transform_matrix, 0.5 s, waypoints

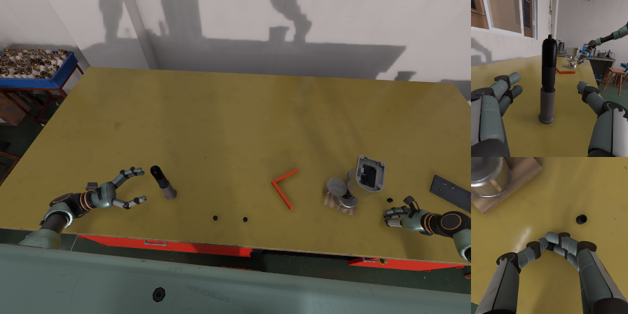R 414 -542 26, 42 12 -90, 52 -84 13, 1, tips 0 -11 145, 12 2 144, -12 14 147. L 396 363 141, 41 -91 3, -91 -41 0, 89, tips 0 54 146, 12 -53 147, -12 -52 147. Base. Camera 121 6 799, 54 5 -84, 10 -100 0
right matrix: 0.742 0.522 0.421 0.414 0.525 -0.843 0.119 -0.542 0.417 0.133 -0.899 0.026; gripper: 0.001; thumb: 0.000 -0.011 0.145; index: 0.012 0.002 0.144; middle: -0.012 0.014 0.147
left matrix: -0.012 -0.910 0.415 0.396 0.023 -0.415 -0.910 0.363 1.000 -0.001 0.026 0.141; gripper: 0.089; thumb: 0.000 0.054 0.146; index: 0.012 -0.053 0.147; middle: -0.012 -0.052 0.147
base: 0.000 0.000 0.000

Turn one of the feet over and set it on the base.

right matrix: 0.544 0.417 0.728 0.411 0.416 -0.888 0.198 -0.544 0.729 0.195 -0.656 0.027; gripper: 0.000; thumb: 0.000 -0.004 0.142; middle: -0.012 0.004 0.143
left matrix: -0.011 -0.910 0.415 0.396 0.024 -0.415 -0.910 0.363 1.000 0.000 0.026 0.141; gripper: 0.090; index: 0.012 -0.052 0.147
